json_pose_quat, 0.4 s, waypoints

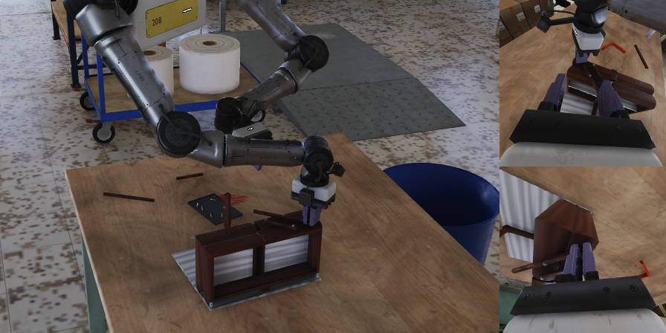R 553 -50 179, 0 0 -100, 100 6 0, 6. L 393 -4 274, 90 -25 -36, -27 -96 0, 54. Base. Camera 1321 -1506 1174, -49 74 -46, 83 56 2
{"right": {"position": [0.553, -0.050, 0.179], "rotation": [0.001, -0.687, -0.727, 0.001], "gripper": 0.006}, "left": {"position": [0.393, -0.004, 0.274], "rotation": [0.076, 0.818, -0.114, 0.559], "gripper": 0.054}, "base": [0.000, 0.000, 0.000]}

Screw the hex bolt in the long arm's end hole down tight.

{"right": {"rotation": [0.000, -0.639, -0.769, 0.001], "gripper": 0.021}, "left": {"position": [0.392, -0.004, 0.274]}}
